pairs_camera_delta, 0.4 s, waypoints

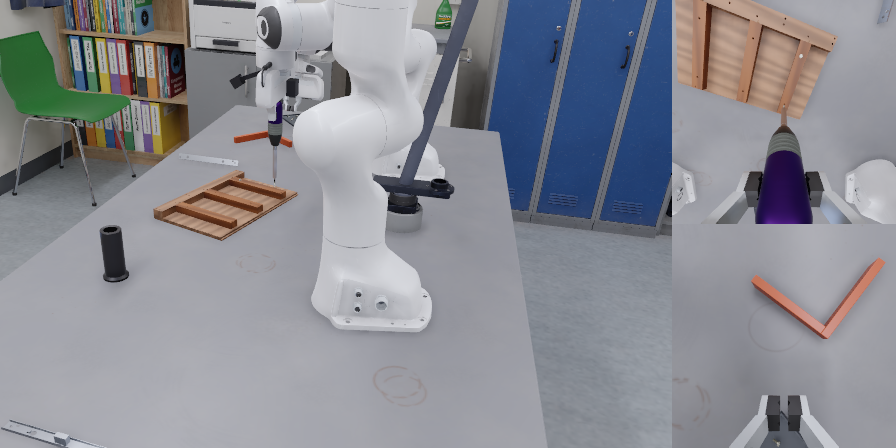R -147 -382 2012, -12 99 5, -97 -13 19, 6. L -144 -265 1458, -4 90 43, 19 -42 89, 35. Camera 632, 5 -90 -44

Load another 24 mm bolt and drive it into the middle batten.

R: position x=+40 y=-25 z=+149 rotation rx=+22.7 ry=+3.4 rz=-3.2 grip=+2 | L: position x=+0 y=-1 z=+0 rotation rx=+0.0 ry=+0.1 rz=-0.1 grip=-35
